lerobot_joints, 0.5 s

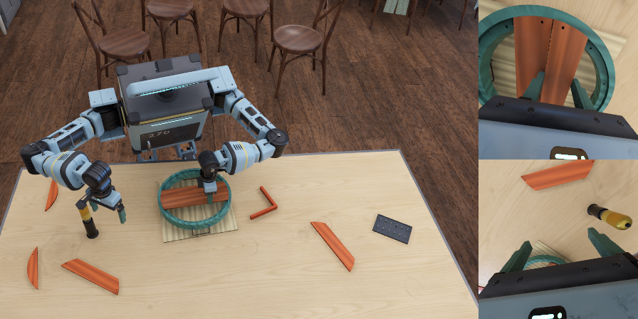R joints 131 56 -83 101 -81 104 -89, 504 -317 246, 0 0 -100, -71 -71 0, 110. L joints 106 28 -81 116 82 -97 -11, 415 77 89, -3 -1 -100, 99 -12 -3, 52. Torso joints 361. Base. Camera 1538 -233 1495, -65 26 -71, 34 94 3
{"right_j1.pos": 130.9, "right_j2.pos": 55.8, "right_j3.pos": -83.2, "right_j4.pos": 100.8, "right_j5.pos": -81.0, "right_j6.pos": 104.3, "right_j7.pos": -88.8, "right_grip.pos": 100, "left_j1.pos": 106.4, "left_j2.pos": 28.0, "left_j3.pos": -80.9, "left_j4.pos": 115.9, "left_j5.pos": 81.7, "left_j6.pos": -96.7, "left_j7.pos": -10.6, "left_grip.pos": 47, "t1.pos": 360.7, "forward.pos": 0.0, "left.pos": 0.0, "turn_left.pos": 0.0}

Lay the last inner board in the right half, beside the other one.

{"right_j1.pos": 131.0, "right_j2.pos": 55.8, "right_j3.pos": -83.2, "right_j4.pos": 100.8, "right_j5.pos": -81.0, "right_j6.pos": 104.4, "right_j7.pos": -88.8, "right_grip.pos": 100, "left_j1.pos": 106.2, "left_j2.pos": 28.3, "left_j3.pos": -81.6, "left_j4.pos": 117.5, "left_j5.pos": 79.6, "left_j6.pos": -96.4, "left_j7.pos": -9.5, "left_grip.pos": 37, "t1.pos": 360.6, "forward.pos": 0.0, "left.pos": 0.0, "turn_left.pos": 0.0}
